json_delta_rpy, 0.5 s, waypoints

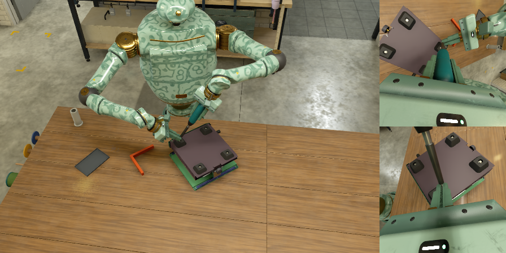R 467 -36 177, 0 73 -69, 100 0 0, 3. L 465 53 315, 0 -48 -88, -58 -72 39, 31. Base. Camera 1527 -39 1385, -68 4 -73, 9 100 -3

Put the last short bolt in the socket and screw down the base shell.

{"right": {"position": {"x": 0.2, "y": 0.0, "z": 0.2}, "grip": 0.13}, "left": {"position": {"x": -0.3, "y": 0.5, "z": 0.7}, "rotation": {"roll": 0.3, "pitch": 0.1, "yaw": 0.0}, "grip": 0.19}}
